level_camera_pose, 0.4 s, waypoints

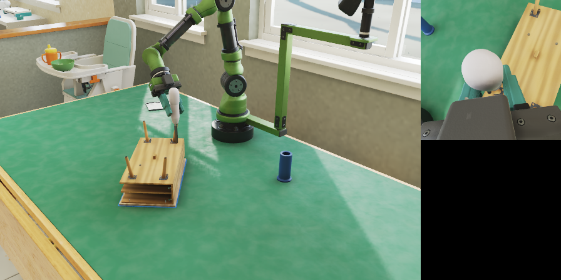R -118 521 1343, 37 70 -61, -86 0 -52, 33. Camera 717, 0 42 91, 100 0 0
R471630586537570439414500448033

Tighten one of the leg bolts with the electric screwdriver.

R471632586536571439414500449000
